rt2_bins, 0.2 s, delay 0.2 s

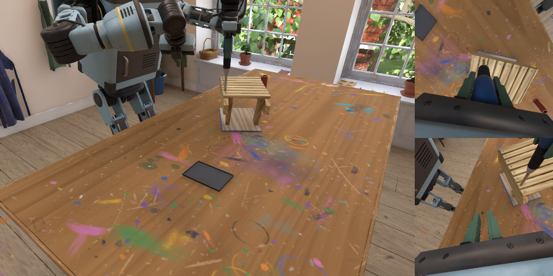R 445 -130 317, -31 54 -78, 87 50 0, 15. L 519 59 329, 0 -1 -100, -59 81 0, 36. Base. Camera 1076 -859 563, -50 71 -50, 81 58 2

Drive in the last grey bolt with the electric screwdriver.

0 128 128 128 128 128 128 220 128 128 135 128 128 128 255 128 128 128
